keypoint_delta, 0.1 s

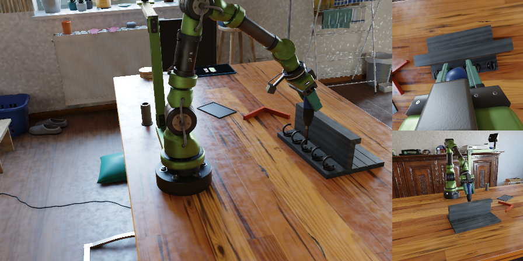R 351 511 1217, 51 85 15, 30 -1 -95, 40. Camera 1447, -2 44 90, 100 4 0

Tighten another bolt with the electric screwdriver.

R499503500513500462488501538
